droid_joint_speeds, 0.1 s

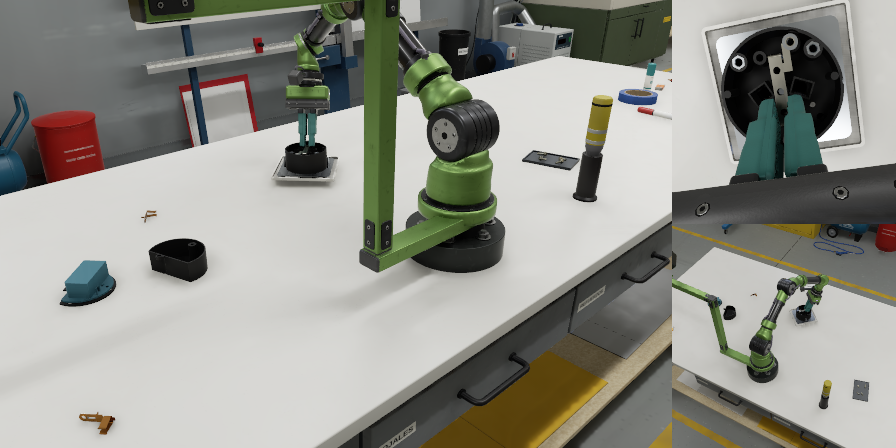R joints 1 48 -16 73 -6 96 -5, 466 -42 834, -25 25 -94, 72 70 0, 9. Camera -573 751 1269, 69 -58 -44, -65 -76 -2

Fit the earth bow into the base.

[0.00, 0.01, 0.00, -0.02, 0.00, 0.01, 0.01, 1.00]
